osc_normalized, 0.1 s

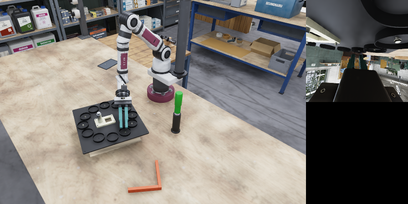R 405 175 118, 53 71 -46, -82 58 -5, 12. Camera 798 796 810, -54 -58 -61, -74 67 1

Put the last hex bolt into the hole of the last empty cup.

[0.000, -0.074, 0.037, -0.038, -0.076, 0.050, 0.49]
